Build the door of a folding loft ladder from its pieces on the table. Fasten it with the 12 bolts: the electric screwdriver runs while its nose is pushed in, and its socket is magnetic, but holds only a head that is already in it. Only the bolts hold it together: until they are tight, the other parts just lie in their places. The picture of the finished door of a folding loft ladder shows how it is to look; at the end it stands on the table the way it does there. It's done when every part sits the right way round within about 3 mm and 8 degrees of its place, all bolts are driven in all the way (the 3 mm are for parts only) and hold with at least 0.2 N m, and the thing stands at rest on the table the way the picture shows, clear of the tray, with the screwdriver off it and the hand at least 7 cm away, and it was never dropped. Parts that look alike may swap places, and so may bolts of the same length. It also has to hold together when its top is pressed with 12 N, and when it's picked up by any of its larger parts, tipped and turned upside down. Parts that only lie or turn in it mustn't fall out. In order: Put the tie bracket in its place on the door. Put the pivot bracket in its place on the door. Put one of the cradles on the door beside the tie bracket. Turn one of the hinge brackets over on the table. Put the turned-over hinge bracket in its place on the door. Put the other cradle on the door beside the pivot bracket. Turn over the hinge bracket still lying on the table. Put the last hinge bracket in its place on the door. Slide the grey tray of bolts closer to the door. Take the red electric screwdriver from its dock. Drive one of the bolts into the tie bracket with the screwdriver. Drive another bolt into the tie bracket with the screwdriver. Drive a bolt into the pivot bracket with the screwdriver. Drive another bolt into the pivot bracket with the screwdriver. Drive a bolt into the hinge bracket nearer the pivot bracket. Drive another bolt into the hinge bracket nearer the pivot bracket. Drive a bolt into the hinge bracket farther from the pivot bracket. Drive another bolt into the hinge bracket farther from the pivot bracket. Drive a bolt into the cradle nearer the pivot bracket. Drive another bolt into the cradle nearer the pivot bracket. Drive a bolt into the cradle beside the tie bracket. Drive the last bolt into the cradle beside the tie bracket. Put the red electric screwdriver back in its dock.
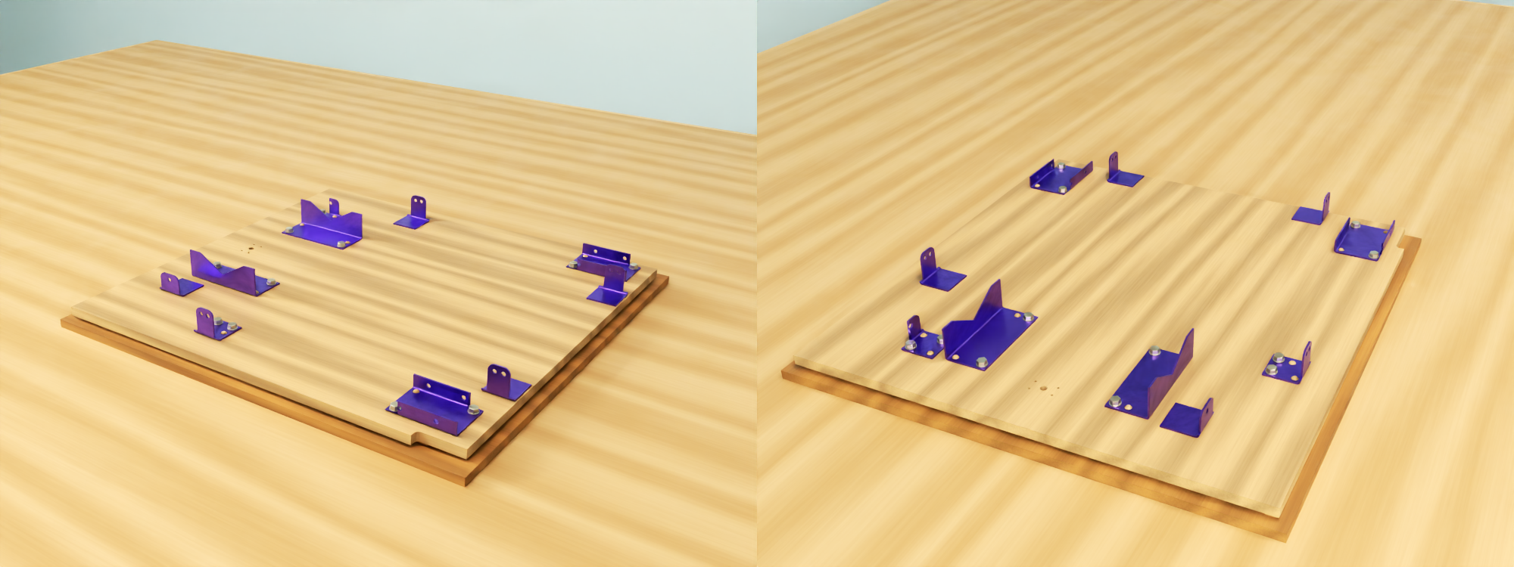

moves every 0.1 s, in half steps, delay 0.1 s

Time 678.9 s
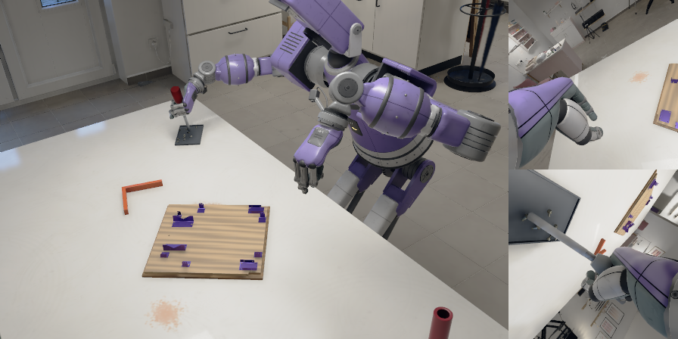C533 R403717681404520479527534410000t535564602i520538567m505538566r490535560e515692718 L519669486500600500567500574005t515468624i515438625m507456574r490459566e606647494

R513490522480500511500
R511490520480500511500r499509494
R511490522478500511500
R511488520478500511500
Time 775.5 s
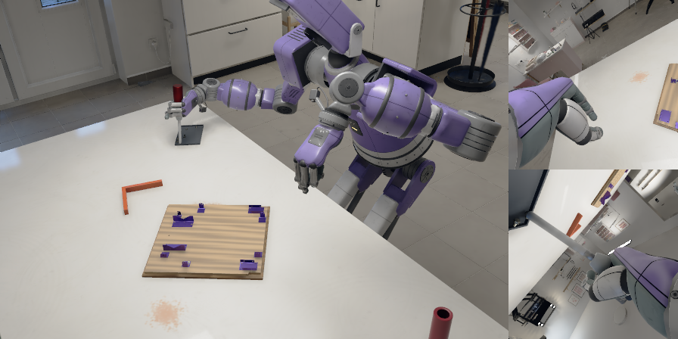C533 R401712674402495480520502402000t535564602i520539566m505539565r491536559e515718698 L519669486500600500567500574005t515468624i515438625m507456574r490459566e606647494

R489502498r499508494
R491502498
R494500499
R498496500
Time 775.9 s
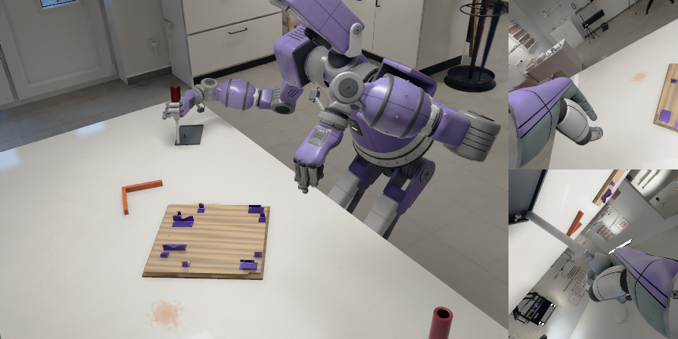C533 R399712674402495480519502402000t535564602i520539566m505539565r490536559e513718697 L519669486500600500567500574005t515468624i515438625m507456574r490459566e606647494

R500492500
R502490500
R502492500
Ri501507494m501508495
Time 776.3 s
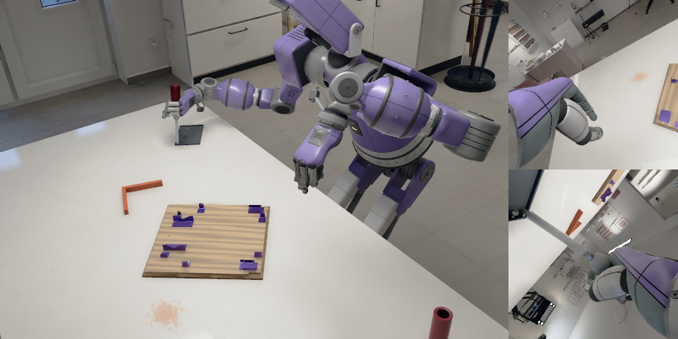C533 R399711674402495481519502402000t535564602i520539566m505539565r490536559e513718697 L519669486500600500567500574005t515468624i515438625m507456574r490459566e606647494

R500496500500500500500
hold
R500498500m500508494
Ri501506493r499508495
hold
Rm499508494
hold
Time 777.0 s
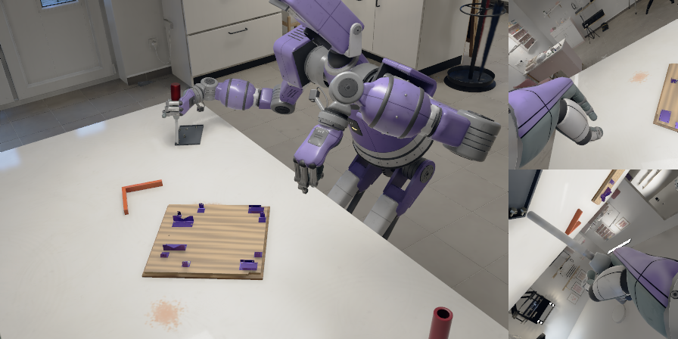C533 R399711674402494481519502402000t535564602i521540566m506539565r490536559e513718697 L519669486500600500567500574005t515468624i515438625m507456574r490459566e606647494

hold
Ri500506493
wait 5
Rr499508494
Ri501506492
hold
hold
hold
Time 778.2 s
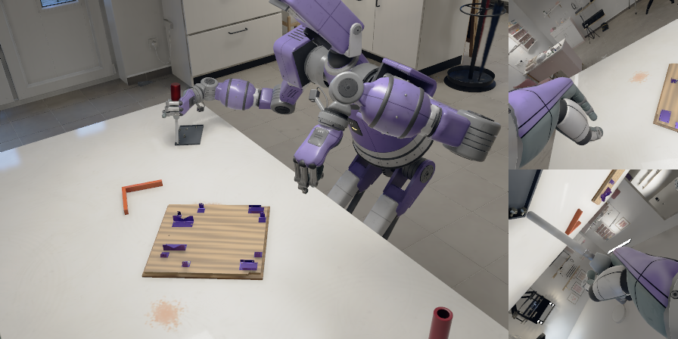C533 R399711674402494481519502402000t535564602i520539566m505539565r490536559e513718697 L519669486500600500567500574005t515468624i515438625m507456574r490459566e606647494

hold
hold
hold
hold
hold
hold
hold
hold
hold
hold
Ri500506493
hold
hold
Rm500508495
hold
hold
hold
Ri501506493
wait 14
Rm500508494
hold
hold
hold
hold
hold
hold
hold
hold
hold
hold
hold
hold
hold
Rm500508495r500508495
hold
hold
Rr499508495
hold
hold
hold
hold
hold
hold
R494498499503502493500m500508494
R487498499507506486500
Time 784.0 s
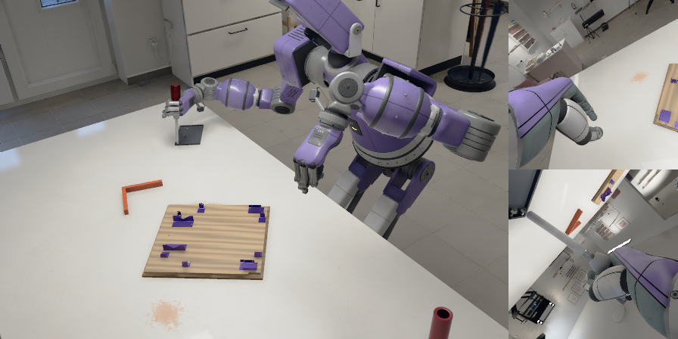C533 R399711674402494481519502402000t535564602i520539566m506539565r490536559e513718697 L519669486500600500567500574005t515468624i515438625m507456574r490459566e606647494

R478498503512516479500
R471498509516528474500
R470496513518532473500
R473498517517532476500
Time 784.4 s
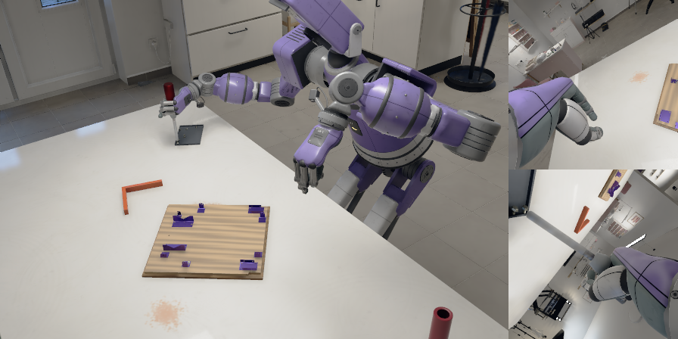C533 R395711675401508492509508401000t535564602i520539566m506539565r490536559e512711704 L519669486500600500567500574005t515468624i515438625m507456574r490459566e606647494

R477502518515532478500
R477504516513532478500r499508494
R475508516512532479500e466438520
R474512522512534479500
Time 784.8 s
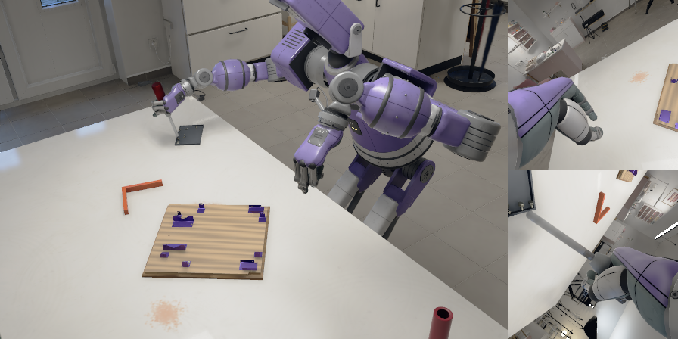C533 R390712679404523516488519403000t535564602i520539566m506539565r490536559e508692716 L519669486500600500567500574005t515468624i515438625m507456574r490459566e606647494

R476514528512534479500m499508494
R480518527510530481500
R487516522507522486500
R494512512502512491500
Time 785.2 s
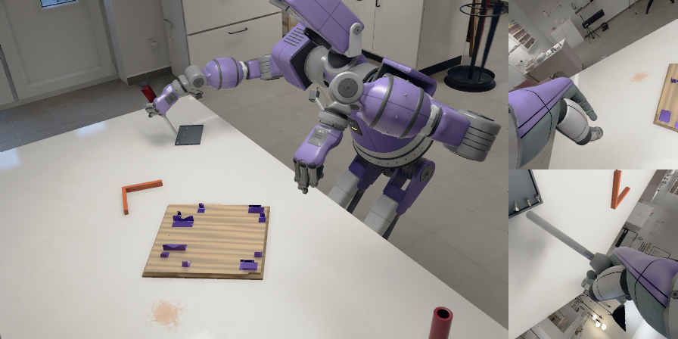C533 R385716685414533538471529409000t535564602i520539566m505539565r490536559e501692713 L519669486500600500567500574005t515468624i515438625m507456574r490459566e606647494

R499506504
hold
hold
hold
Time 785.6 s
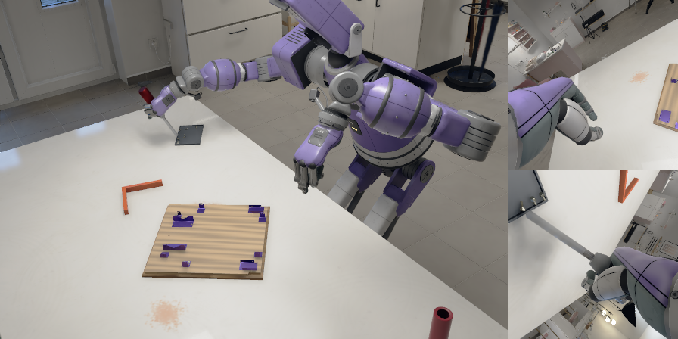C533 R384718686417535543467531411000t535564602i520539566m505539565r490536559e500693712 L519669486500600500567500574005t515468624i515438625m507456574r490459566e606647494

Rm500508495
hold
hold
Ri500506493
hold
hold
hold
Rm501508494
hold
hold
Ri501506493
hold
Rr498508495
Rm499508494
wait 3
Rr500508494
hold
R504498501497502503500
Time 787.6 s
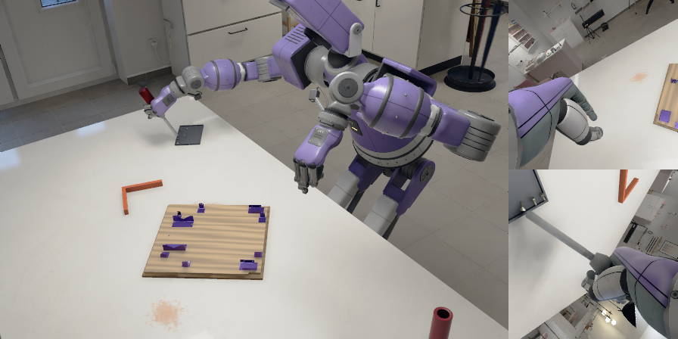C533 R384718686417535543467531411000t535564602i520540566m505539565r490536559e500693712 L519669486500600500567500574005t515468624i515438625m507456574r490459566e606647494

R510496506494502508500
R516494509493502512500m500508495
R523492511490502519500
R525490513488502521500
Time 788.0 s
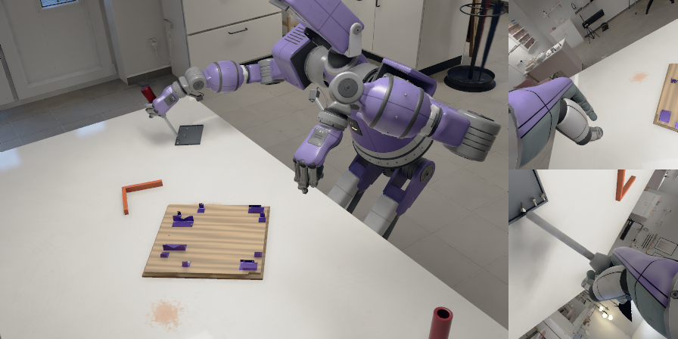C533 R386717687416533543465527410000t535564602i520540566m505539565r490536559e503697712 L519669486500600500567500574005t515468624i515438625m507456574r490459566e606647494

R524492513488504521500e546532495
R524492513488504519500
R523494511488502519500
R521492512490502519500
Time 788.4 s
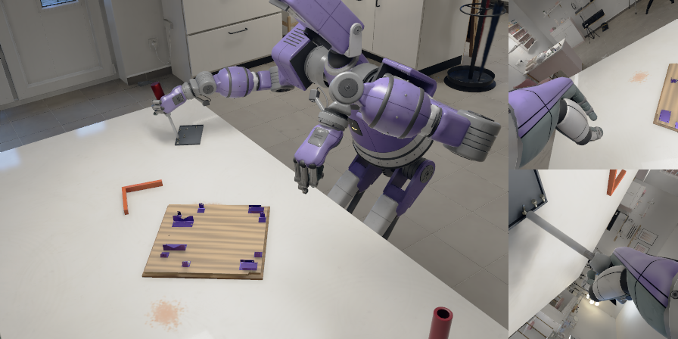C533 R391715690412523542460513409000t535564602i520540566m505539565r490536559e513704711 L519669486500600500567500574005t515468624i515438625m507456574r490459566e606648494

R519494512491504516500
R512498509493502512500
R505506505
R500508502499500502500
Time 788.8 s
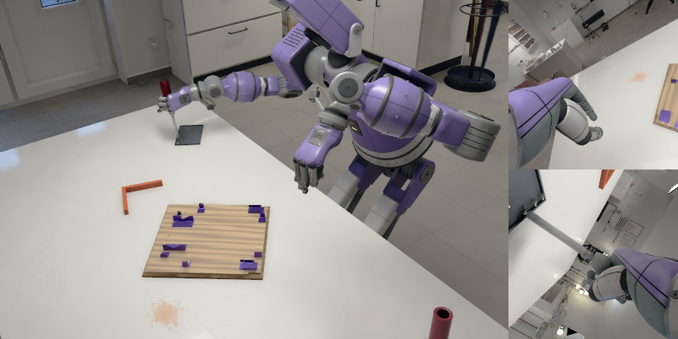C533 R395714693411515543457502410000t535564602i520540566m505539565r490536559e520708709 L519669486500600500567500574005t515468624i515438625m507456574r490459566e606647494

R502508500
R506504492500498498500
R515504484500494498500
R519504483500490500500
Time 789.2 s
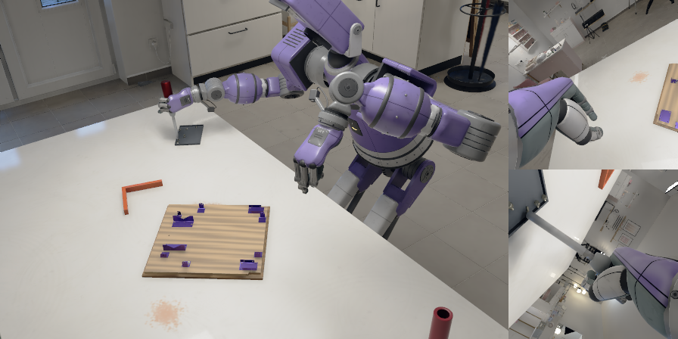C533 R395715692410514542458501409000t535564602i520540566m505539565r490536559e520709709 L519669486500600500567500574005t515468624i515438625m507456574r490459566e606647494

R523502482500488500500
R525502482500488500500
R526502480500488500500
R524502478500488500500m501508494
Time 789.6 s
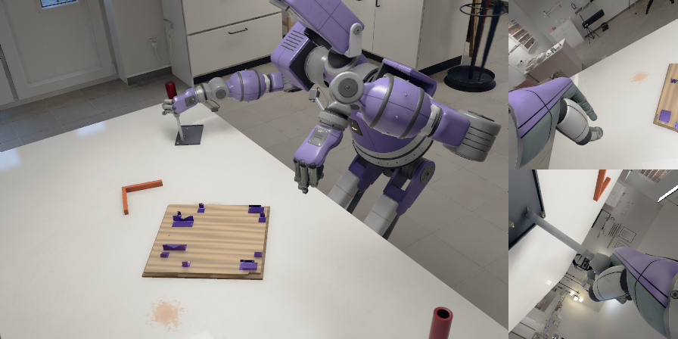C533 R400715688407514535465501406000t535564602i520540566m505539565r490536559e524704713 L519669486500600500567500574005t515468624i515438625m507456574r490459566e606647494

R524502478500488500500
R524502478500488500500
R524502478502490500500m500508494
R524502480500490500500
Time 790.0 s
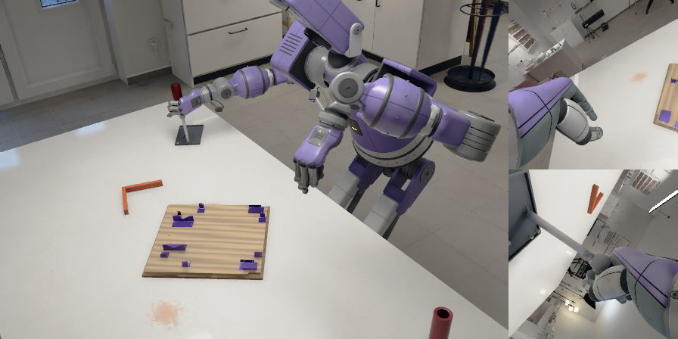C533 R405715683405515527473501404000t535564602i520540566m506539565r490536559e526697717 L519669486500600500567500574005t515468624i515438625m507456574r490459566e606647494

R523502482500490502500
R522502487500492500500
R519502492500496500500
R518502496
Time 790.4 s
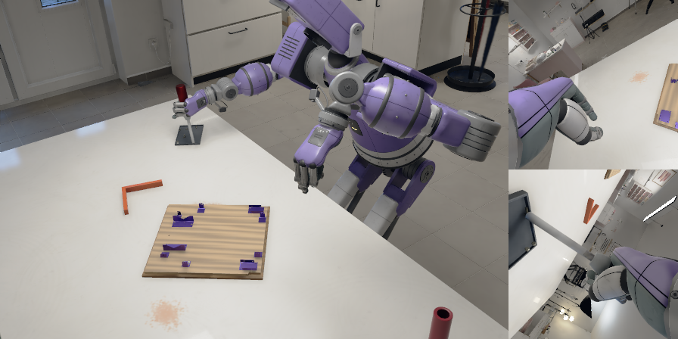C533 R409715680403514520480502402000t535564602i520539566m506539565r490536559e528691720 L519669486500600500567500574005t515468624i515438625m507456574r490459566e606647494

R516502496498500500500
R514502497m499508495
R508502498
R504500499
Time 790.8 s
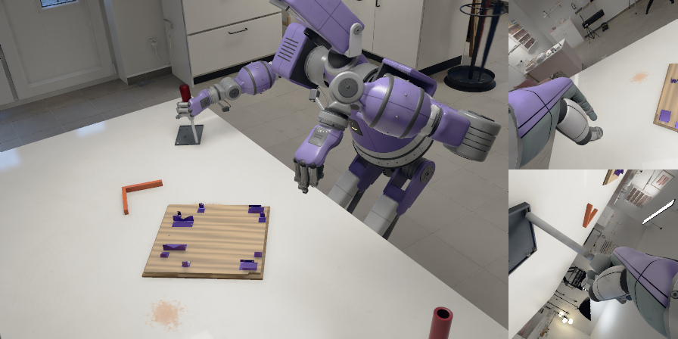C533 R412715679403514519481503402000t535564602i520539566m506539565r490536559e530690721 L519669486500600500567500574005t515468624i515438625m507456574r490459566e606647494

R501496498
R501492498
R500488498
hold
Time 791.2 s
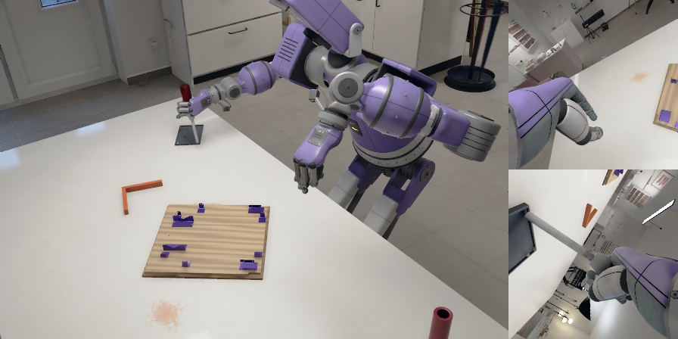C533 R412715679403514519481503402000t535564602i520539566m505539565r490536559e530690721 L519669486500600500567500574005t515468624i515438625m507456574r490459566e606648494

R498494500
Rm501508494
hold
hold
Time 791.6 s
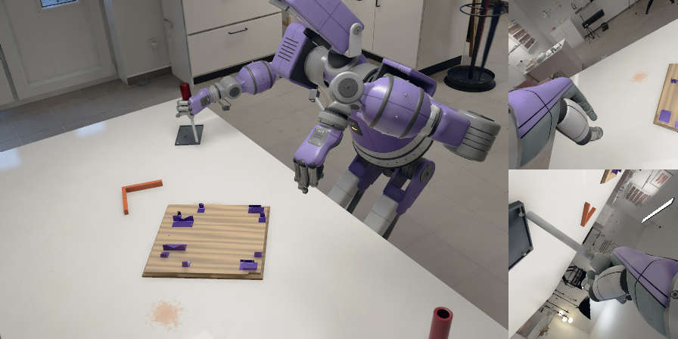C533 R412714679403514520480502402000t535564602i520539566m506539565r490536559e531690720 L519669486500600500567500574005t515468624i515438625m507456574r490459566e606647494

hold
hold
hold
hold
Rm499508495
Rr499508495
hold
hold
hold
Rm500508494r500508495
Ri501506493
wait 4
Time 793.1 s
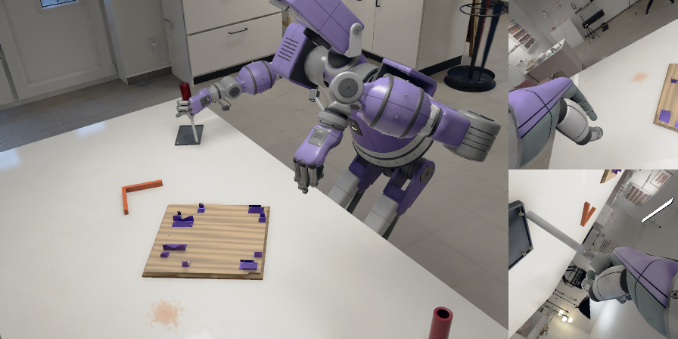C533 R412713679403514520480502402000t535564602i520539566m505539565r491536559e531690720 L519669486500600500567500574005t515468624i515438625m507456574r490459566e606647494

hold
hold
hold
hold
Rr499508494
hold
hold
hold
hold
Rr499508495
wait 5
Rm501508494
hold
Ri500506493
hold
hold
Rm499508494
hold
R498498499503504495500
R492498500506508490500e501540479
R480504503508516480500e485554471
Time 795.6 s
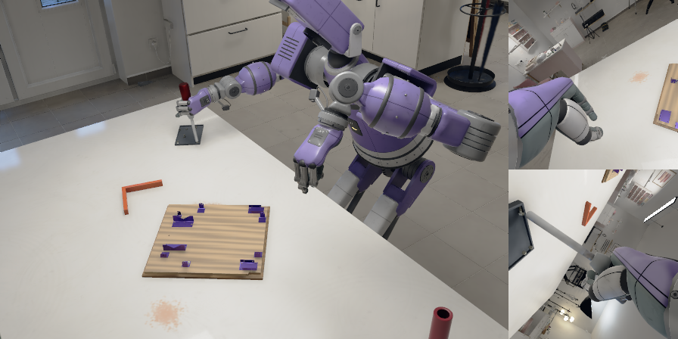C533 R412713679404515522478503402000t535564602i520540566m505539565r490536559e531692720 L519669486500600500567500574005t515468624i515438625m507456574r490459566e606647494

R467514510506522466500
R453526519505528450500m500508495
R445536527500532436500
R447548535496536429500
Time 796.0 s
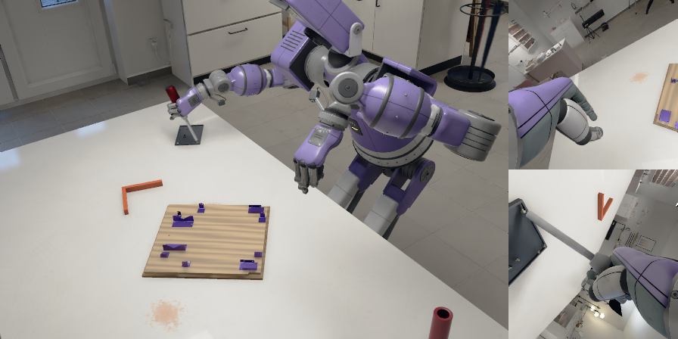C533 R404719682416539538465515407000t535564602i520540566m505539565r490537559e523702714 L519669486500600500567500574005t515468624i515438625m507456574r490459566e606647494

R456556539492536430500e383436500
R468560538489534437500
R476558536487530443500i501506493m500508494
R486546530488522458500r499508494
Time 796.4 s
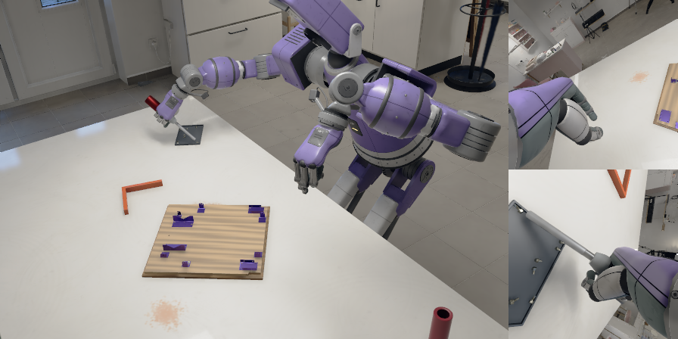C533 R397733691455573551454530417000t535564602i520540566m505539565r490537559e498691713 L519669486500600500567500574005t515468624i515438625m507456574r490459566e606648494

R493532522490516474500
R499518513495508487500
R501508504497502495500
hold
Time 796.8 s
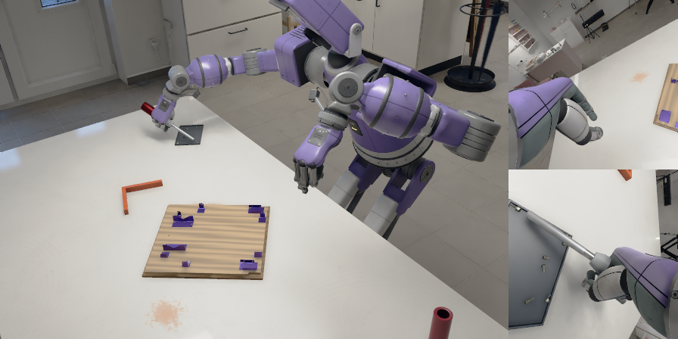C533 R396739695474582551451534420000t535564602i520540566m505539565r490537559e489684710 L519669486500600500567500574005t515468624i515438625m507456574r490459566e606648494

hold
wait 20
Rr500508493
hold
hold
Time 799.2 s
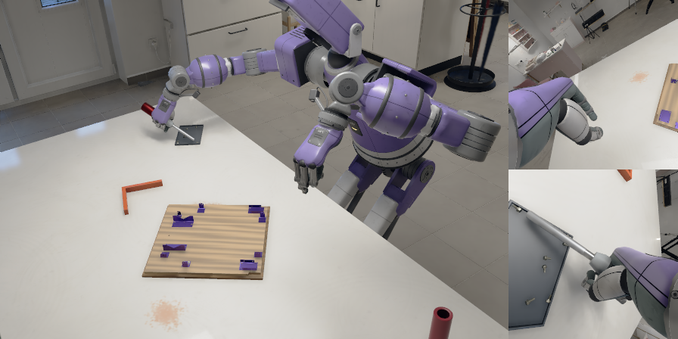C533 R396740695474582550452534419000t535564602i520540566m505539565r490536559e489685710 L519669486500600500567500574005t515468624i515438625m507456574r490459566e606648494

hold
Rr499508494
hold
R500502500496500501500
R500508498490498502500
R501512498490496500500
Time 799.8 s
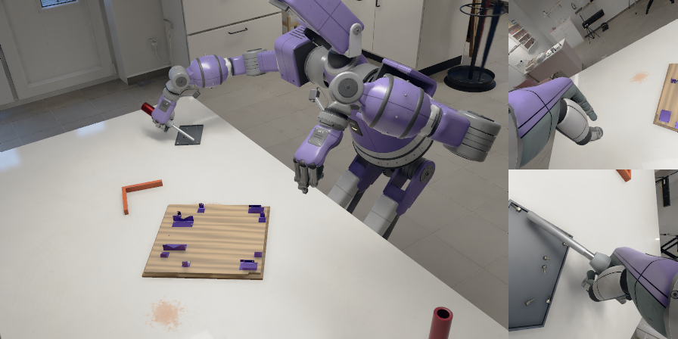C533 R396740695473583549451532419000t535564602i520540566m505539565r490536559e489685710 L519669486500600500567500574005t515468624i515438625m507456574r490459566e606648494

R503514497492496500500
R503510497
R503510497
R501506496r499508495
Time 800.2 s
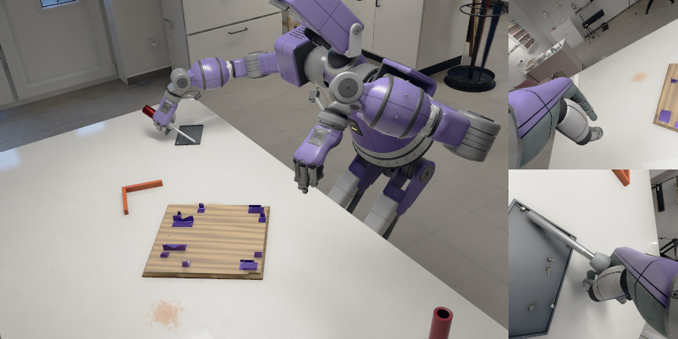C533 R397743694472585545453529416000t535564602i520539566m505539565r490536559e490687709 L519669486500600500567500574005t515468624i515438625m507456574r490459566e606648494

R501504496
R501504496
R503504495
R503502497
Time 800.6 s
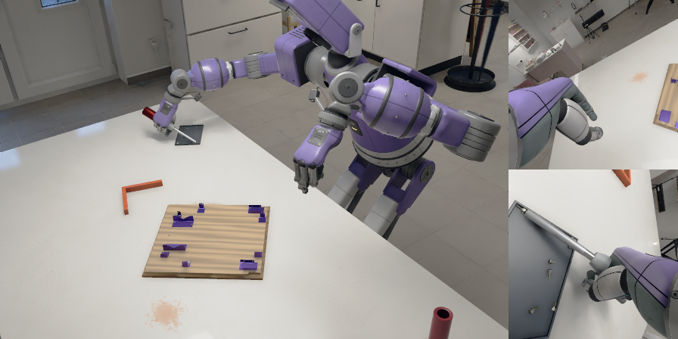C533 R397744694473586544454529416000t535564602i520539565m505539565r490537559e490688709 L519669486500600500567500574005t515468624i515438625m507456574r490459566e606648494

R504502499
R504500501504504501500r499507494
R506500501508506500500
R507498503518510496500
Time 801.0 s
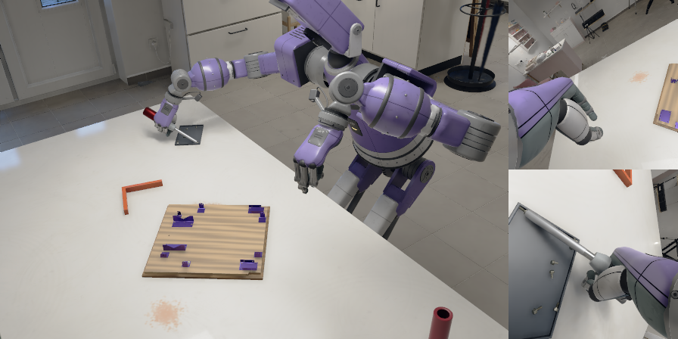C533 R398744694474585545453530417000t535564602i520539565m505539565r490537559e490688709 L519669486500600500567500574005t515468624i515438625m507456574r490459566e606648494

R510496506528516489500
R510492508536522488500m501508494r500507493
R511490510539522489500
R512488507539522489500
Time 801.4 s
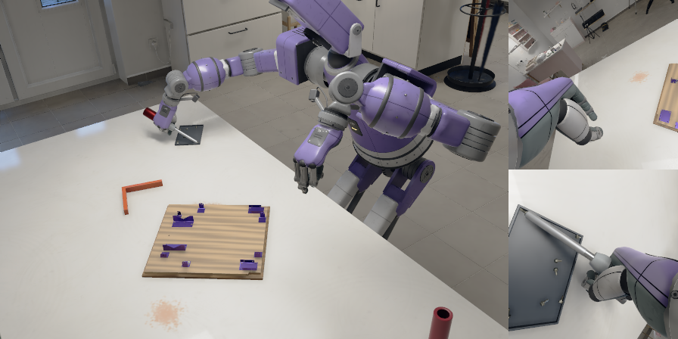C533 R400743696487576563448549430000t535564602i520539565m506539565r490537559e486684708 L519669486500600500567500574005t515468624i515438625m507456574r490459566e606648494

R513488505540524489500
R513488503540524489500m500508494
R510486500540524489500
R510486498540522487500
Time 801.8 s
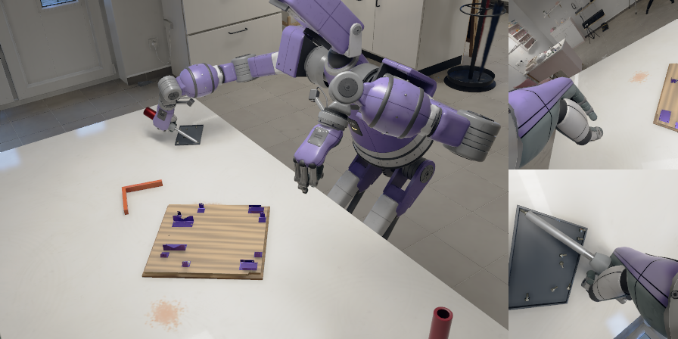C533 R403739699505557582445570454000t535564602i520539565m506539565r490537559e479687701 L519669486500600500567500574005t515468624i515438625m507456574r490459566e606648494

R512488497540522487500
R507490496533520492500e471508453
R501492498522514497500i501507494
R497494497509506502500m500508495
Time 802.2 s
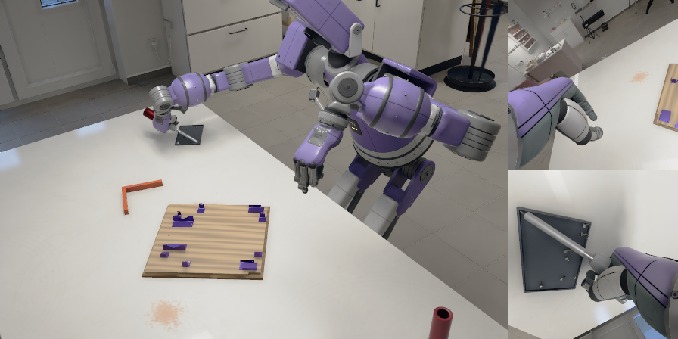C533 R405736700521535591449583480000t535564602i520539565m506539565r490537559e472690691 L519669486500600500567500574005t515468624i515438625m507456574r490459566e606647494

R495500495495498505500
R490506492476488514500
R487512489458478522500
R484514485446472525500
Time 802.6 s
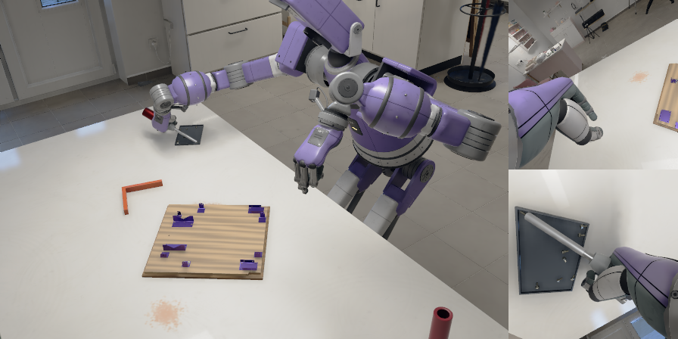C533 R404737699513544589447579468000t535564602i520539566m506539565r490537559e473689692 L519669486500600500567500574005t515468624i515438625m507456574r490459566e606647494

R484516485442472526500
R484518485440470526500m499508494
R484516483442470526500
R484512485452478521500r499507494
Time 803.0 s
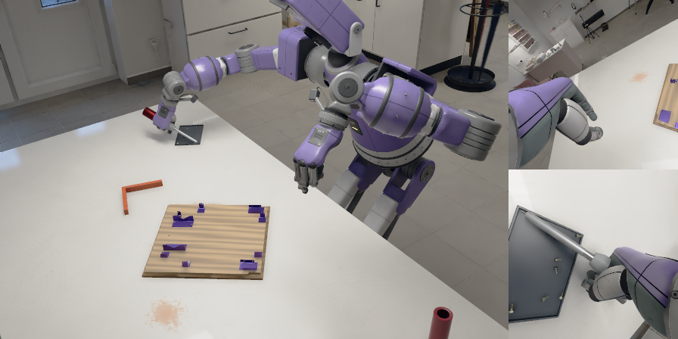C533 R400742695485576563450549429000t535564602i520539566m505539565r490537559e483680707 L519669486500600500567500574005t515468624i515438625m507456574r490459566e606647494

R490508492467488516500m500508495
R495506497481494508500
R501504498
R504502501504506499500
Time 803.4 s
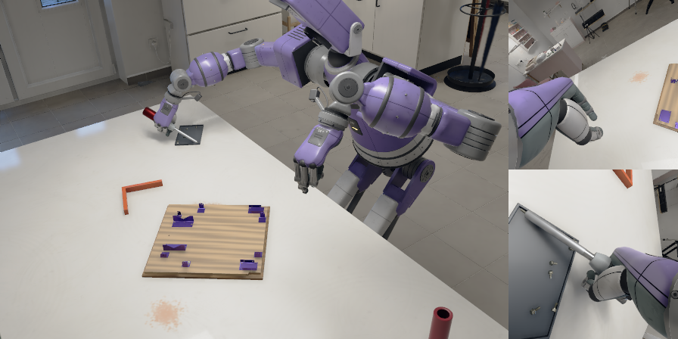C533 R397744693473585544455529416000t535564602i520539566m505539565r490537559e488677711 L519669486500600500567500574005t515468624i515438625m507456574r490459566e606647494

R507500504516512496500
R510496506527518492500
R511494510534522488500
R511492510538524487500r500507494
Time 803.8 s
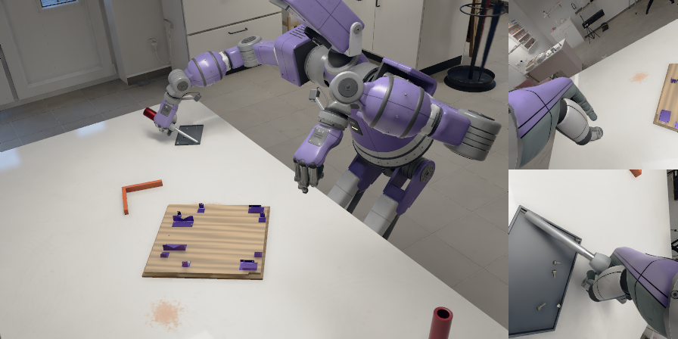C533 R399743695481581556451542424000t535564602i520539566m505539565r490537559e486675711 L519669486500600500567500574005t515468624i515438625m507456574r490459566e606647494

R510490508539524489500
R509488504540524489500
R511486504542526486500
R511486502542526486500m501508495
